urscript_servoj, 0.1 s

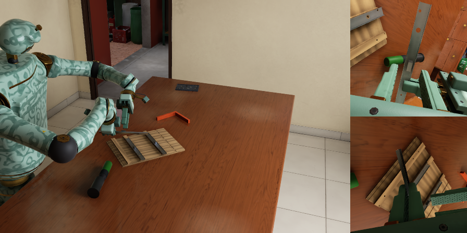R joints 86 23 -84 105 102 -70 -80, 450 64 149, 0 57 -82, 0 82 57, 3. L joints 73 51 -68 105 129 -66 -123, 495 105 167, 0 -78 -62, 0 -62 78, 36. Torso joints 260. Base. Camera 792 -1332 937, -5 89 -45, 100 6 1
servoj([1.5066, 0.3939, -1.4583, 1.8378, 1.7796, -1.2270, -1.4001]) # right
rq_move(247) # right
servoj([1.2698, 0.8968, -1.1801, 1.8274, 2.2492, -1.1557, -2.1476]) # left
rq_move(172) # left
set_torso([0.260])
set_base([0.000, 0.000, 0.0000])

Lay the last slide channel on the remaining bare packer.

rq_move(254) # right
servoj([1.2720, 0.8659, -1.1982, 1.8325, 2.1908, -1.1378, -2.1120]) # left
